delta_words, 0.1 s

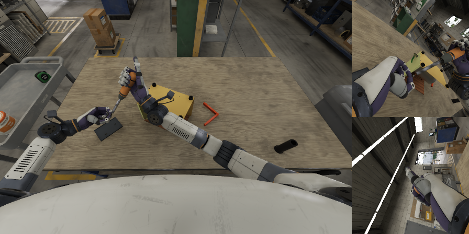R -208 289 377, -67 -74 -8, -15 4 99, 0, tips 67 94 79, 21 37 73, 5 32 67, -11 29 65, -28 41 73. L -299 507 322, 97 24 3, 7 -15 -99, 0, tips 17 -41 105, 19 -54 107, 6 -45 63, -10 -43 56, -22 -42 51. Base. Head 0 58. Camera 718, 0 85 53, 100 0 0

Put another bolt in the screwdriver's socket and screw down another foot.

R up 1 tipaway 0t497502500i500500495m500504494r499504495l500500498 L away 1 tipaway 1 ccw 1 open 1t500497498i501504498r500500500l500500500
